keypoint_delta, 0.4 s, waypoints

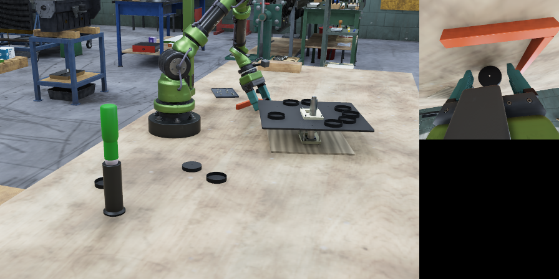R 204 478 1763, 42 87 -27, 53 0 85, 78. Camera 504, 0 33 94, 100 -1 0

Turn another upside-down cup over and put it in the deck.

R552483468413531555413530555
